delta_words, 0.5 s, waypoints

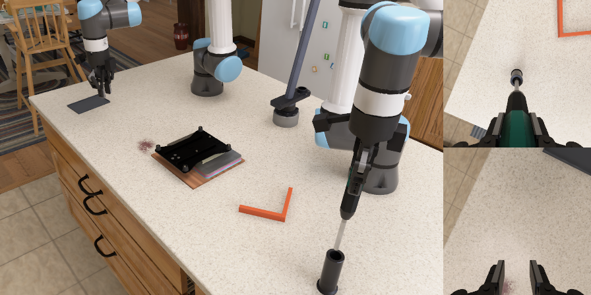R -407 589 1214, 0 100 0, 34 0 94, 30. L 253 436 541, 0 100 0, 39 0 92, 28. Camera 761, 1 57 82, 100 -1 0

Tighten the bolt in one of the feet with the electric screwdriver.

L left 85 down 2 away 178 tipaway 0 close 28
